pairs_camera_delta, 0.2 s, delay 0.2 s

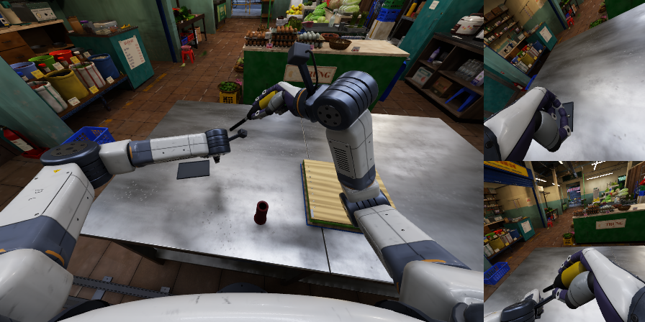R 43 -141 443, -71 25 66, 23 -80 55, 27, tips 15 24 124, 23 65 126, 5 67 125, -10 43 56, -22 42 51. L -116 -7 682, 0 62 78, 55 66 -52, 0, tips 17 -40 106, 19 -53 107, 6 -45 65, -10 -42 57, -22 -41 52. Base. Head 0 48. Camera 599, 0 -67 -74

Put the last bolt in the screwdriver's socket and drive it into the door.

R: position x=+0 y=+0 z=-1 rotation rx=+0.0 ry=+0.1 rz=+0.0 grip=-15 thumb thumb_x=+3 thumb_y=+29 thumb_z=-10 index index_x=-2 index_y=-13 index_z=-4 middle middle_x=+0 middle_y=-14 middle_z=-6 ring ring_x=+0 ring_y=+0 ring_z=+0 little little_x=+1 little_y=-1 little_z=+1 | L: position x=-1 y=-31 z=-35 rotation rx=+0.5 ry=+11.0 rz=+7.5 thumb thumb_x=+0 thumb_y=-2 thumb_z=-2 index index_x=+0 index_y=+3 index_z=-2 middle middle_x=+0 middle_y=+0 middle_z=+0 ring ring_x=+0 ring_y=+0 ring_z=+0 little little_x=+0 little_y=+0 little_z=+0 | base forward=+0 left=+0 turn_left=+0.0
